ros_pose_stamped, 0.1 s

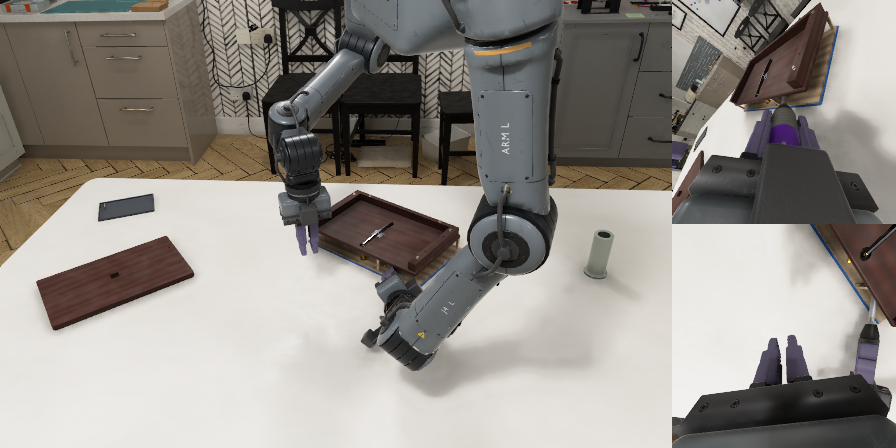R 182 -160 133, 0 0 -100, -100 -2 0, 13. L 20 -88 54, -20 -92 -33, -48 39 -79, 35. Base. Camera 326 809 812, -17 -82 -54, -97 24 -5
right_pose: {position: {x: 0.1819, y: -0.1599, z: 0.1334}, orientation: {x: -0.715, y: 0.699, z: 0.001, w: 0.002}}
right_gripper: {position: 0.0125}
left_pose: {position: {x: 0.0204, y: -0.0880, z: 0.0543}, orientation: {x: 0.149, y: -0.801, z: 0.533, w: 0.226}}
left_gripper: {position: 0.0348}
base: {forward: 0.0000, left: 0.0000, turn_left: 0.000}

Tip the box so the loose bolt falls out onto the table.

right_pose: {position: {x: 0.1820, y: -0.1599, z: 0.1334}, orientation: {x: -0.715, y: 0.699, z: 0.001, w: 0.002}}
left_pose: {position: {x: 0.0234, y: -0.0889, z: 0.0543}, orientation: {x: 0.149, y: -0.801, z: 0.534, w: 0.226}}
left_gripper: {position: 0.0250}
base: {forward: -0.0001, left: -0.0001, turn_left: 0.000}
